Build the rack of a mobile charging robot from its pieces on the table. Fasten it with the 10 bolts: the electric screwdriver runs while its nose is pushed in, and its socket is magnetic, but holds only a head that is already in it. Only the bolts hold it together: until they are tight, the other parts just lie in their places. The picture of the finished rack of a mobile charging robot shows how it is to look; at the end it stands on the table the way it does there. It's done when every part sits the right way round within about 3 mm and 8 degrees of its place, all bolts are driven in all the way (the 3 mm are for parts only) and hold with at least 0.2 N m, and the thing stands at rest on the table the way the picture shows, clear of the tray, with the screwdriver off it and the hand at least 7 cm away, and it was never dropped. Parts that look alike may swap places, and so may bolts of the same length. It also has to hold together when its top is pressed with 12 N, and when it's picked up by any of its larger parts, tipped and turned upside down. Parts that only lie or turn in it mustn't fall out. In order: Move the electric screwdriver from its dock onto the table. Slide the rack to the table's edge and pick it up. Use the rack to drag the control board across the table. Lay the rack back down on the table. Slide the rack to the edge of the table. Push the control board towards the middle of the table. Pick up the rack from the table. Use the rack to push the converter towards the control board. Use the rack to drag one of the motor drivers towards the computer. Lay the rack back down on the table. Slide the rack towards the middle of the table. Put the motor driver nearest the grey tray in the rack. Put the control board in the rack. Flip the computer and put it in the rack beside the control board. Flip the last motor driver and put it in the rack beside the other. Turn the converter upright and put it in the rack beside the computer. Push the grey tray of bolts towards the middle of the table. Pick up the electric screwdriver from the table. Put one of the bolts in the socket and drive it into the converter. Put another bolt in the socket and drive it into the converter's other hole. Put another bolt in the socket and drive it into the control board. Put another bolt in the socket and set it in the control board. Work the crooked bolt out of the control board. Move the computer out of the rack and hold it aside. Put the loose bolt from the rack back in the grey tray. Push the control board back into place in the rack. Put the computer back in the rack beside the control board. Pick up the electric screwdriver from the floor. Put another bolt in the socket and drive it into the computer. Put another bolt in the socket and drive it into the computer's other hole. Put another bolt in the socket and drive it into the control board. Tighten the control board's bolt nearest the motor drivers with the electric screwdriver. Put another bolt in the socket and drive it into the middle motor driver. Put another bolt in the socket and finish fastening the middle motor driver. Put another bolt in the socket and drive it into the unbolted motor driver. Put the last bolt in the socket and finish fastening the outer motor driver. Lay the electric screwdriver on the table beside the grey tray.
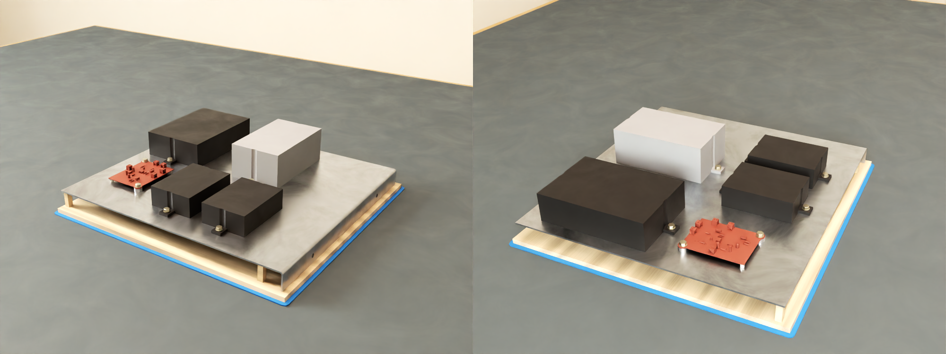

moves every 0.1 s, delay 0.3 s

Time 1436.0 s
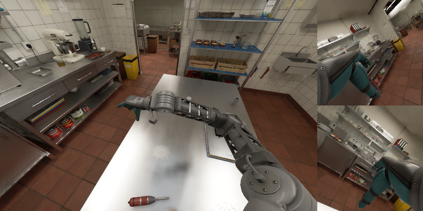C543 R462598342453587518419450530072t515488623i515606624m506544575r490540566e588606329 L385598250476587543543550424082t515502624i524405625m507405625r490460566e425629146 E447543

hold
hold
hold
hold
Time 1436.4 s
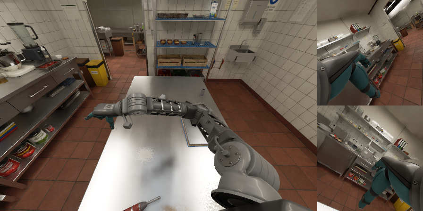C543 R432599326450587504414450506072t515488623i515606624m506544575r490540566e556607349 L384599215465587535562550440082t515502624i524405625m507405625r490460566e452630127 E435542

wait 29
Rt500503501i500497501
R504504506500499497500t500511502i500488502
R509508513499498494500t500511501
R516515524498496489500t500512500i500487496
R521521532497495485500t500508496i500489491
R524524538497494483500t500509491i501487483
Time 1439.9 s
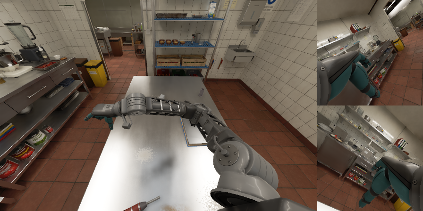C542 R435598327451587504413451507065t515492624i515601625m506544575r490540566e559605349 L385598217465587535562550439082t515502624i524405625m507405625r490460566e452628128 E434542

R525525538497494482500t501512483i500495491
R526526538497494482500t500509486i500497493
R525527538497494482500i500499497
R525527539497493481500t499503500i500495498m500500499r500500499
